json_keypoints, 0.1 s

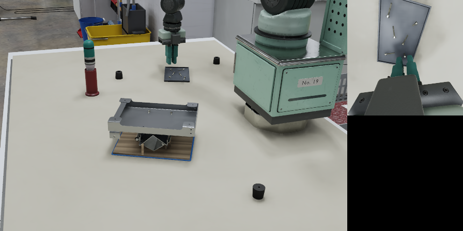R 190 -480 46, 1 0 -100, 100 9 1, 12. Camera 674 1009 591, -28 -85 -45, -95 31 2
{"arm": {"points": [189.6, -480.1, 166.4, 174.5, -481.9, 46.3, 206.2, -479.0, 46.5]}}

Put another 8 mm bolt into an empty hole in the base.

{"arm": {"points": [188.7, -477.1, 159.4, 173.6, -478.9, 39.3, 205.3, -476.0, 39.5]}}
